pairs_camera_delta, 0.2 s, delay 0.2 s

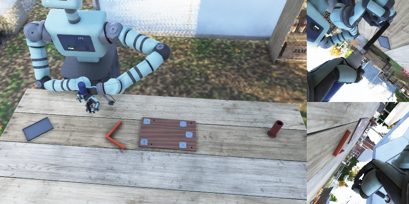R -338 61 1277, -18 86 -47, 97 7 -25, 0, tips 15 34 91, 16 42 91, 6 37 58. L -372 -9 1144, -71 59 -40, 70 48 -53, 0, tips 30 -55 86, 17 -30 60, 5 -28 60. Base. Camera 1905, 0 -64 -77

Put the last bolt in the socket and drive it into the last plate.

R: position x=+2 y=-1 z=-3 grip=+1 thumb thumb_x=+0 thumb_y=+2 thumb_z=-1 index index_x=+0 index_y=-2 index_z=-1 middle middle_x=+0 middle_y=+0 middle_z=+0 | L: position x=+0 y=-1 z=+0 rotation rx=+0.2 ry=+0.1 rz=-0.1 thumb thumb_x=-2 thumb_y=-8 thumb_z=-6 index index_x=+1 index_y=-7 index_z=-17 middle middle_x=-1 middle_y=-9 middle_z=-13
